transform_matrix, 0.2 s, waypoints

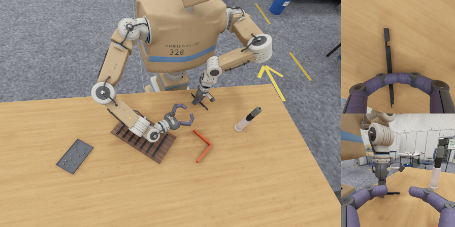R 367 -77 894, -25 97 0, 97 25 0, 34, tips 0 -25 131, 0 25 131. L 269 55 766, 0 0 -100, 33 -94 0, 0, tips 0 5 129, 0 -5 129. Base. Camera 714 -417 1637, -42 28 -86, 36 92 12
right matrix: 0.002 0.967 -0.255 0.367 0.000 0.255 0.967 -0.077 1.000 -0.002 0.000 0.894; gripper: 0.034; thumb: 0.000 -0.025 0.131; index: 0.000 0.025 0.131
left matrix: 0.944 0.330 -0.002 0.269 0.330 -0.944 0.003 0.055 -0.001 -0.003 -1.000 0.766; gripper: 0.000; thumb: 0.000 0.005 0.129; index: 0.000 -0.005 0.129
base: 0.000 0.000 0.000

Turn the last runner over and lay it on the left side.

right matrix: 0.002 0.967 -0.255 0.367 0.001 0.255 0.967 -0.077 1.000 -0.002 0.000 0.894
left matrix: 0.944 0.330 -0.001 0.268 0.330 -0.944 0.004 0.060 0.000 -0.004 -1.000 0.766; thumb: 0.000 0.001 0.127; index: 0.000 0.001 0.126
